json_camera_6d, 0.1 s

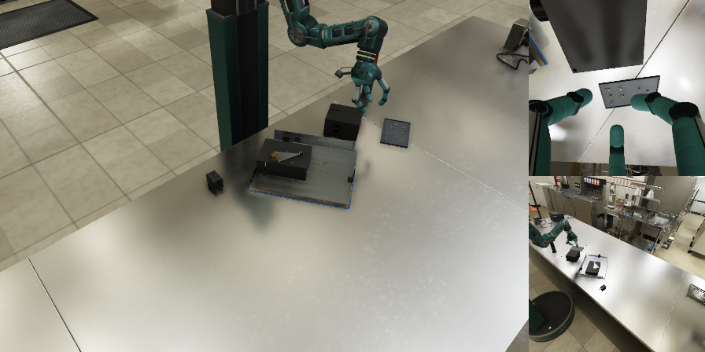R 368 -252 1409, 34 73 59, 78 -57 26, 49, tips 0 -42 154, 24 14 152, -25 14 152. Base. Camera 932, 0 -72 -69
{"arm": {"position": [0.368, -0.252, 1.409], "rotation": [-0.529, -0.373, 0.763, 0.778, -0.572, 0.259], "gripper": 0.049, "thumb": [0.000, -0.042, 0.154], "index": [0.024, 0.014, 0.152], "middle": [-0.025, 0.014, 0.152]}, "base": [0.000, 0.000, 0.000]}

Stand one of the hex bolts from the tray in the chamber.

{"arm": {"position": [0.397, -0.251, 1.398], "rotation": [-0.270, -0.418, 0.867, 0.858, -0.513, 0.019], "gripper": 0.050, "thumb": [0.000, -0.043, 0.151], "index": [0.037, 0.022, 0.151], "middle": [-0.038, 0.021, 0.151]}, "base": [0.000, 0.000, 0.000]}
